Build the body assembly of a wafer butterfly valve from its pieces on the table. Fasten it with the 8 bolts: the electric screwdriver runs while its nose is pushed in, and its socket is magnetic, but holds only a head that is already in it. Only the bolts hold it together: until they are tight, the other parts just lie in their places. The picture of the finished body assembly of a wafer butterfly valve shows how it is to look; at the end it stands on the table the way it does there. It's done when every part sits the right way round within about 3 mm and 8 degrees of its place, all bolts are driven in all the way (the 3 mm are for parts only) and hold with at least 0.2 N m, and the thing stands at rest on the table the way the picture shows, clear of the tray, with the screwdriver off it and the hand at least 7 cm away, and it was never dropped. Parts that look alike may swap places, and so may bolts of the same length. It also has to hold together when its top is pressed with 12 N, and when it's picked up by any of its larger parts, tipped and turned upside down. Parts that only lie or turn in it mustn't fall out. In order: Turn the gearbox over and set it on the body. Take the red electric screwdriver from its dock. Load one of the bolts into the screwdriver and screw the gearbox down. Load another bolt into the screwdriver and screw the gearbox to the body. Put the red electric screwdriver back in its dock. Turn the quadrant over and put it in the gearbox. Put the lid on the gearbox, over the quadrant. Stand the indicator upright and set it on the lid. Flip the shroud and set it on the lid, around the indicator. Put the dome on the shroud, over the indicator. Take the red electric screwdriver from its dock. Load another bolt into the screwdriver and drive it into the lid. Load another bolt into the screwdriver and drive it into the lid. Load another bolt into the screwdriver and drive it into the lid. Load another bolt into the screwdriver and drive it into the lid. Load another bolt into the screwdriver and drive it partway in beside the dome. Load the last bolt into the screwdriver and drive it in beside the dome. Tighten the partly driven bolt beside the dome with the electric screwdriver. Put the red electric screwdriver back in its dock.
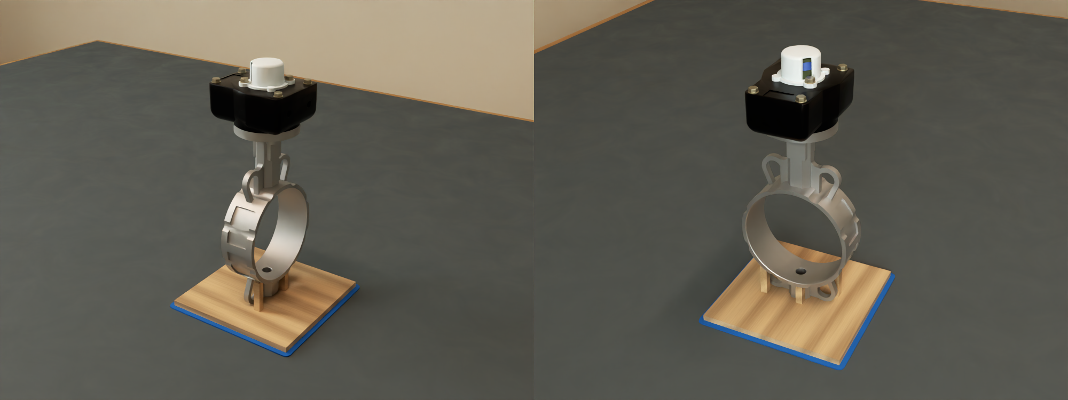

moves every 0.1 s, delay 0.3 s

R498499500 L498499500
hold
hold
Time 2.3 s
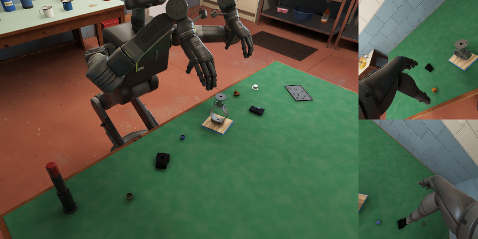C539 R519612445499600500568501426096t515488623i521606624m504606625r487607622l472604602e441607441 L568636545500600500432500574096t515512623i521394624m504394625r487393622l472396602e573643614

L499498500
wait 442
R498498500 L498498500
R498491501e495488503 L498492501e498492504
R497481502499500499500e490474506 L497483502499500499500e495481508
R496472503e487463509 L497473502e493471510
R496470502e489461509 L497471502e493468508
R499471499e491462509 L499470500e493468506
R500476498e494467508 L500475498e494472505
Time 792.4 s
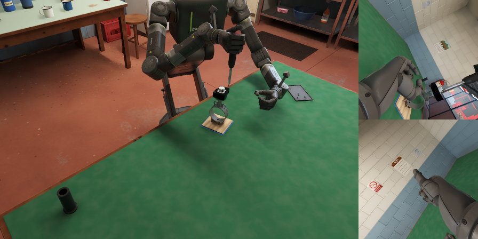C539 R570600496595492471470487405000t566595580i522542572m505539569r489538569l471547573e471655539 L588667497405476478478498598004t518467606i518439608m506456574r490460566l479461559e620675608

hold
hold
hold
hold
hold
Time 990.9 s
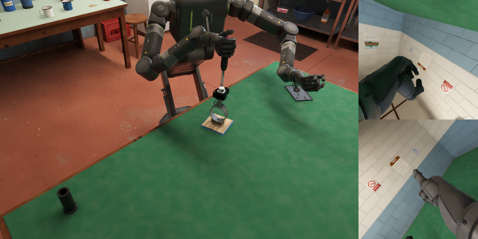C539 R563605501595493471470488405000t566595580i522540570m505537567r489536567l471547573e462658543 L663650502575452455544486589004t518466606i518439608m506456574r490460566l479461560e652643618

L517516520492492534500
L514519521492491534500
R499503500 L513518522491490534500e503502511
L510519522490488534500
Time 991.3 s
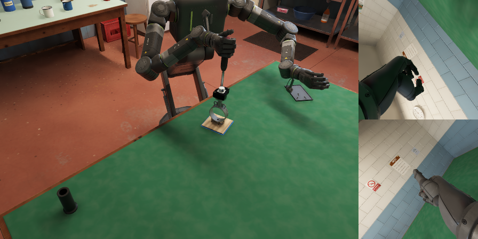C539 R563605501595493471470488405000t566595580i522540570m505537567r489536567l471547573e462658543 L673658509593490464537514592004t518466606i518439608m506456574r490460566l479461560e653644623

L507518522489487533500
L503518523489486532500
L502518524489485532500e502502511
L499517524489484531500
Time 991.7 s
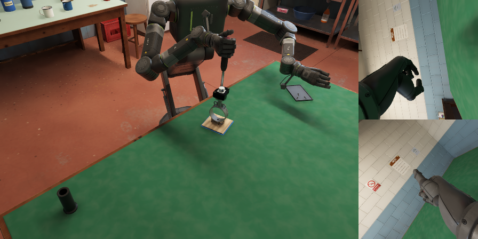C539 R563606501595493471470488405000t566595580i522540570m505537567r489536567l471547573e462659543 L678668518592531476511538592004t518466606i518439608m506456574r490460566l479461560e654646628

R498503500 L497517524489483531500
L495516525489481530500
L493515526489480529500
R499503500 L491515527489479528500e500502511
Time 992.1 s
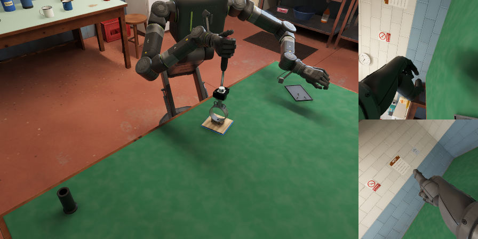C539 R563606501595493471470488405000t566595580i522540570m505537567r489536567l471547573e462659543 L679677528573566485472550582004t518466606i518439608m506456574r490460566l479461560e654647633

L489515527489477528500
L487513527490476527500
L485512527492476526500
L485510526493476524500
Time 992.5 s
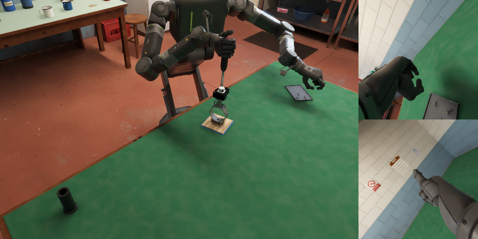C539 R563606501595493471470488405000t566595580i522540570m505537567r489536567l471547573e462659543 L676684537548587487437544565004t518466606i518439608m506456574r490460566l479461560e654649638

R498503500 L486509523494478520500
L488511518496482516500e499503507
L490513513498487511500
Rr499502496 L494514506499493506500
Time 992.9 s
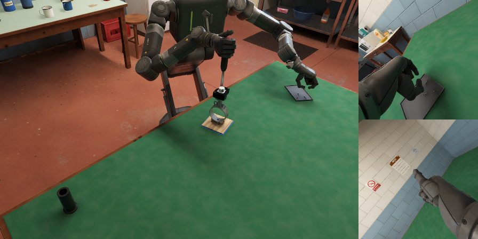C539 R563606501595493471470488405000t566595580i522540570m505537567r489536567l471547573e462659543 L669691549514598484406518529004t518466606i518439608m506456574r490460566l479461560e654651642

Ri500501496m500503495 L497514502
R499503500 L499509500
hold
hold
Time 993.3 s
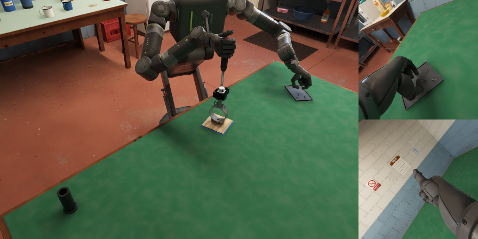C539 R563606501596493471471488405000t566595580i522540570m505537567r489536567l471547573e462659543 L664697555500598481400502509004t518466606i518439608m506456574r490460566l479461560e653652645

L499499500
R499501499
R499499499
R499498500
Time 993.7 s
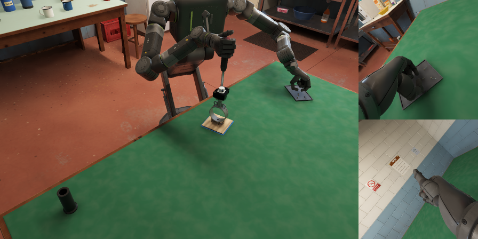C539 R563606501595493471470488405000t566595580i522540569m505537566r488536567l471547573e462659543 L664699555500598481400502509004t518466606i518439608m506456574r490460566l479461560e652653645

R498499500r500502496
R498501500
R498503500
R499504500
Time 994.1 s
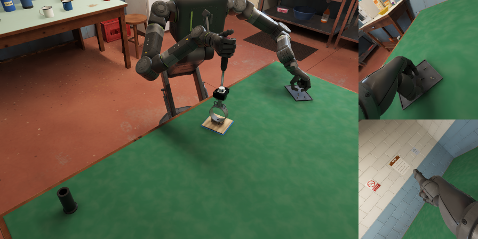C539 R563605501595493471470489405000t566595580i522540569m505537566r488536566l471547573e462659543 L664699555500598481400502510004t518466606i518439608m506456574r490460566l479461560e652653645

R499504500
hold
Rm500503495r500502496l500500499
R498501499i500501496
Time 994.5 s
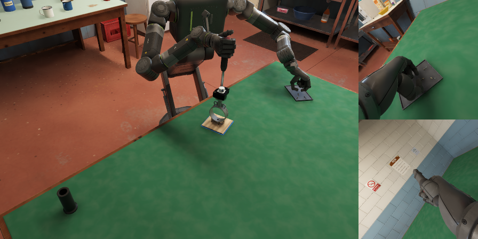C539 R563606501595493471470489405000t566595580i522540569m505536566r489536566l471547573e462659543 L664699555500598481400502510004t518466606i518439608m506456574r490460566l479461560e652653645

R499500500
R498499500
R498498500
R498498499
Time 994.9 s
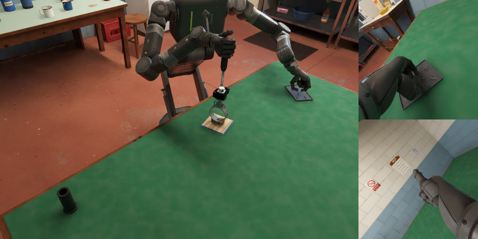C539 R563606501595493471470489405000t566595580i522540569m505536566r489535566l471546573e462659543 L664699555500598481400502510004t518466606i518439608m506456574r490460566l479461560e652653645

hold
hold
hold
hold
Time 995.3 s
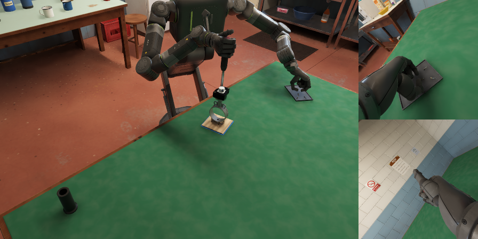C539 R563605500595493471470489405000t566595580i522539569m505536566r489535566l471546573e462659543 L664699555500598481400502510004t518466606i518439608m506456574r490460566l479461560e652653645

R499499501
R499497501
R498495501
R498491501
R498487502e501493495
R499486502
R499488501
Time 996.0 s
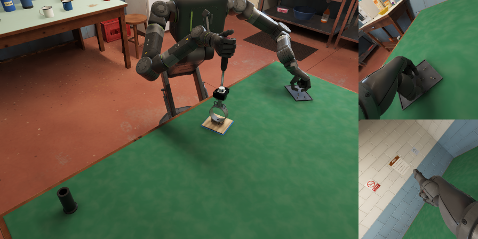C539 R563605500595493471470489405000t566595580i522539569m505536566r489535566l471546573e463659543 L664700555500598481400502510004t518466606i518439608m506456574r490460566l479461560e652653645

hold
hold
hold
hold
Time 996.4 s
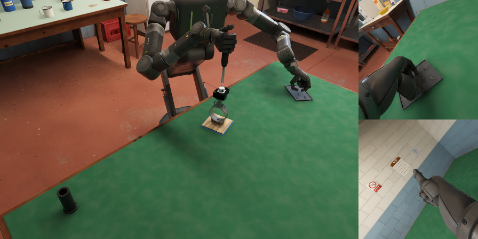C539 R563600500595493471470489405000t566595580i522539569m505536566r489535566l471546573e464656541 L664699555500598481400502510004t518466606i518439608m506456574r490460566l479461560e652653645

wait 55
L499502500
L500509498
L500513498500501500500
L500511499
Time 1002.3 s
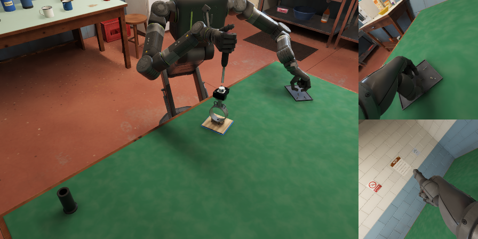C539 R563600500595493471470489405000t566595580i522539569m505536566r489535566l471546573e464656541 L664700555500598481400502510004t518466606i518439608m506456574r490460566l479461560e652653645

L499506500
L499504500
hold
L499500501
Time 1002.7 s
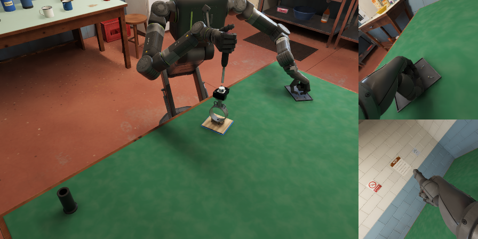C539 R563600500595493471470489405000t566595580i522539569m505536566r489535566l471546573e464656541 L665704554500598481401502510004t518466606i518439608m506456574r490460566l479461560e651655644

hold
R499498501 Lt500501501
hold
hold
hold
hold
hold
Lt499501501
hold
hold
hold
hold
Lt499502501
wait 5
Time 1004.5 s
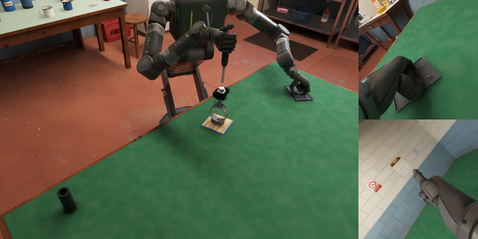C539 R563600500595493471470489405000t566595580i522539569m505536566r489535566l471546573e464656541 L665705554500598481401502510004t518467606i518439608m506456574r490460566l479461560e651656644

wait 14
Lt500502501
hold
Lt500500501i500503500
Lt500499500i500502499
Lt500496498i500504498m500500497r500499498l500500498
Lt500496498r500500497
L499500500m500500497l501500497
Li500502500m500500497r500500497
Lt500499500m500500497r500500497l501499498
Lm500500497r500500497l500500498
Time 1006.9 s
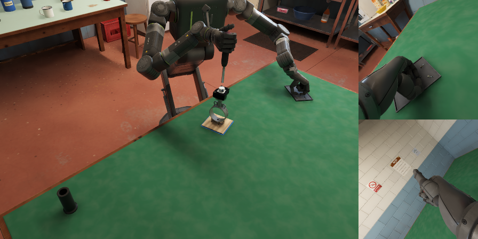C539 R563600500595493471470489405000t566595580i522539569m505536566r489535566l471546573e464656541 L665705554500598481401502510001t518465605i518442607m506456572r490460565l479461559e651656644

Lt500498500i500502499m500500497r500500497l500500498
Lm500500497l500500498
Li500502500m500500497r500499498l500499498
Lt500499500m500499498
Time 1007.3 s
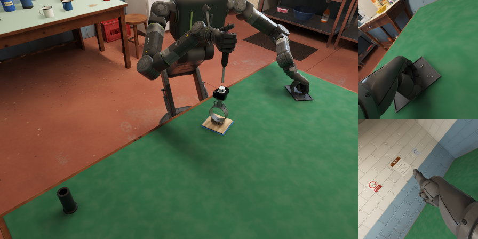C539 R563600500595493471470489405000t566595580i522539569m505536566r489535566l471546573e464656541 L665706554500598481401502510000t518462604i519445607m506456568r490460561l479460555e651656644

Lt500499500r499499499l500499499
Lt500498500i500502500r499499499
Lr499498499
hold
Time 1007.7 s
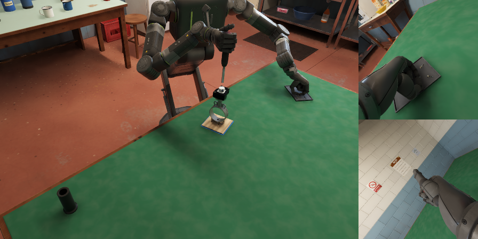C539 R563600500595493471470489405000t566595580i522539569m505536566r489535566l471546573e464656541 L665706554500598481401502510000t518461605i519446606m506456565r491459558l479460553e651656644

Lt500497499
Li500502499
hold
hold
hold
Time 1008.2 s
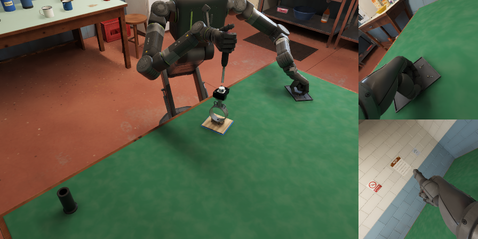C539 R563600500595493471470489405000t566595580i522539569m505536566r489535566l471546573e464656541 L664706554500598481401502510000t518460605i519447607m506455564r490457557l478459552e651656644

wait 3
Lt500498499
L499498501m500501501r500500501
L499497501t500498500m500501502r500501501l500500501
L499496501t500499500i500501500r500501502
L499494501m500500502
L499494501i500502499l501501501
L499495500500496499500r500500501
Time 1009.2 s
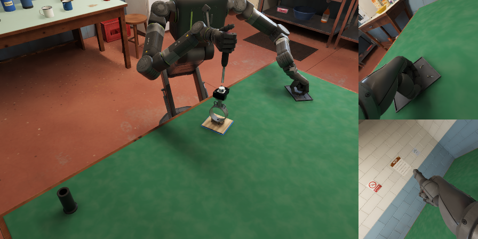C539 R563600500595493471470489405000t566595580i522539569m505536566r489535566l471546573e464656541 L664705554500598481401502510000t518460605i519447607m506456565r490458558l478459553e651656644

L499496500500491499500m500500501
L498497500500484500500l500500501
L498498501500480500500m500500501r500500501
L497499500500477500500e490511477
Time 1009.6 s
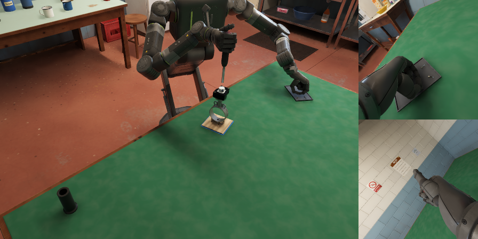C539 R563600501595493471470489405000t566595580i522539569m505536566r489535566l471546573e464656541 L665704554501598481400502509000t518460606i519447607m506456567r490459559l479460554e651655644

L498499500500476500500
L498499500500476500500
L497499500500476500500
L498498500500476499500
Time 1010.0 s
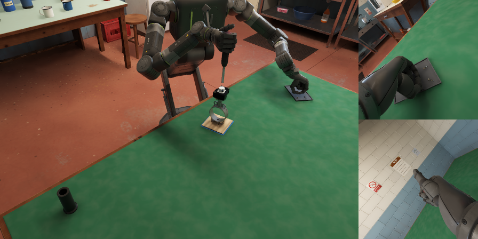C539 R563600500595493471470489405000t566595580i522539569m505536566r489535566l471546573e464656541 L664704554505598481402502483000t518460606i519447607m506456568r490459561l478460555e648660637

L497499499500477500500e495495474
L497499499500477500500e511472473
L499498500501477500500e518458473
L500498502501476500500e514460473
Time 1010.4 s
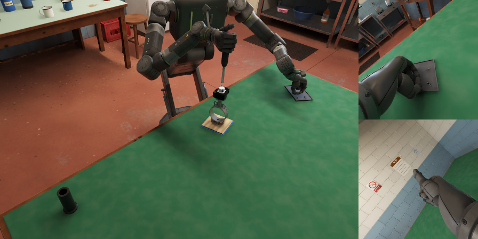C539 R563600500595493471470489405000t566595580i522539569m505536566r489535566l471546573e464656541 L664704554511598484413502451000t518460606i519447607m506456568r490459561l478460555e643664627

L500498501500476500500e507468474
L499498501500477500500e501476477
L499497500500479500500e498482479
L499498500500483500500e497488484
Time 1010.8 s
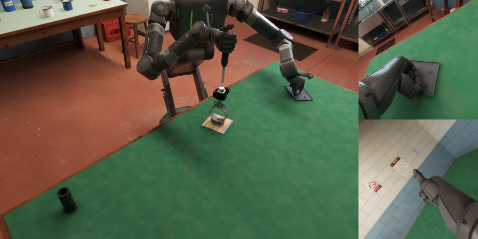C539 R563600500595493471470489405000t566595580i522539569m505536566r489535566l471546573e464656541 L663704553516598489433503426000t518460606i519447607m506456568r490459561l478460555e647651617

L499499500500487501500
L499500500500492501500e498495492
L499501500
L499502501
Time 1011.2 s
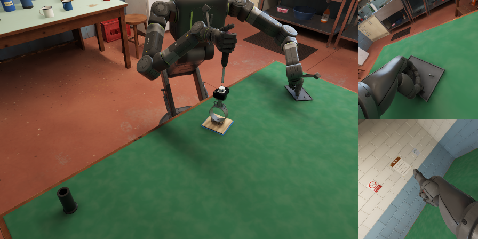C539 R563600500595493471470489405000t566595580i522539569m505536566r489535566l471546573e464656541 L664704554519598494456503410000t518460606i519447607m506456568r490459561l478460555e647644609

L498502501
L499501501
L499500500i500501499
Li500501500
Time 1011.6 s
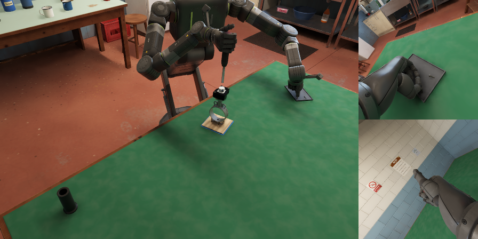C539 R563600500595493471470489405000t566595580i522539569m505536566r489535566l471546573e464656540 L664705553519598496465503407000t518460606i519447607m506456568r490459561l478460555e647642607

Lt500501500i500499500
hold
Lt500502500i500498500
Li500497500m500500502r500500502l500500502
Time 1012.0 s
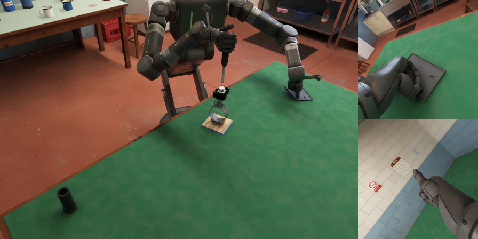C539 R563600500595493471470489405000t566595580i522539569m505536566r489535566l471546573e464656540 L663705553518598496464502407000t518460606i519447607m506456568r490459561l478460555e647643607

Lm500501503l501501503
Lt500503500i499496500m500501504r500500502
Lt500503501m500500504r500500502l501501502
Lm500500502r500500502l500500502
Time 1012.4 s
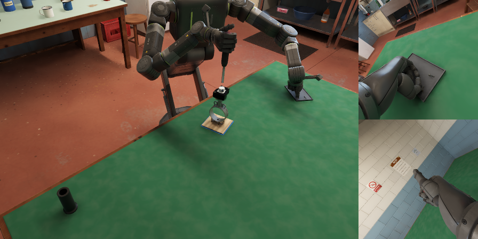C539 R563600500595493471470489405000t566595580i522539569m505536566r489535566l471546573e464656540 L663705553518598496464502407000t517462606i519445607m506456568r490459561l478460555e647643607

Lt500502500i500498500m500499502
Lt500503500r500501501
Lr500501501
hold
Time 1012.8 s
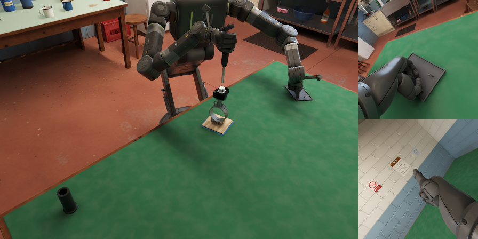C539 R563600500595493471470489405000t566595580i522539569m505536566r489535566l471546573e464656540 L664705553518598496464503407000t517464606i518441607m506457573r490459564l479461559e647643607

Lr500500501
hold
hold
hold
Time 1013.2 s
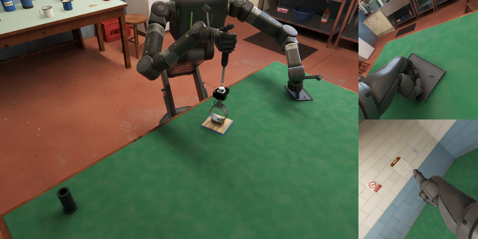C539 R563600500595493471470489405000t566595580i522539569m505536566r489535566l471546573e464656540 L664705553518598496464502407003t517466606i518440607m507456574r490460565l479461559e647643607

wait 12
L499498501
L499493501500502500500
L499488501500505500500
L500488501500513499500e508490508
L500492502500522499500
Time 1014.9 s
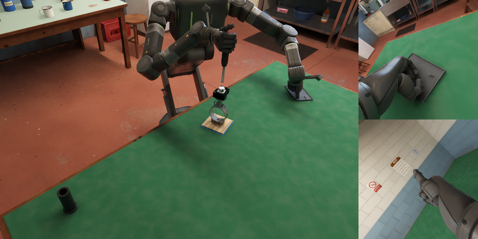C539 R563600500595493471470489405000t566595580i522539569m505536566r489535566l471546573e464656540 L663705553518598496464502407004t517467606i518440607m507456574r490459566l479461560e647643607

L500495502500529500500
L500496502500532501500
L500496501500533500500
L500496501499534500500
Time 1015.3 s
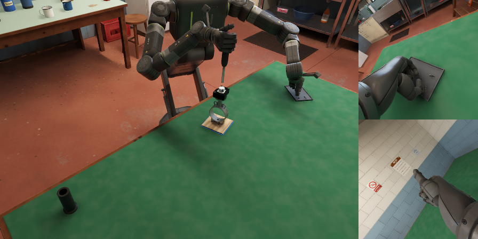C539 R563600500595493471470489405000t566595580i522539569m505536566r489535566l471546573e464656541 L664702553518598493449503414004t517467606i518440607m507456574r490459566l479461560e650640610

L500496501499534500500e513487527
L501496502500534500500
L501496501500533500500
L500497501500533500500
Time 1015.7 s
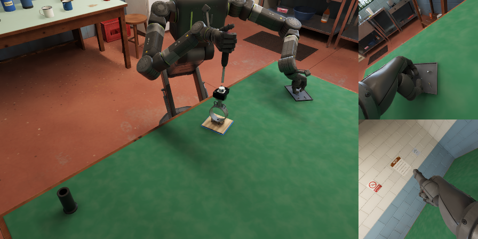C539 R563600500595493471470489405000t566595580i522539569m505536566r489535566l471546573e464656541 L664701553512598485416503446004t517467606i518440607m507456574r490459566l479461560e655636620

L500497500499534500500
L501496501499534500500
L501496501500534500500
L501496500500533500500
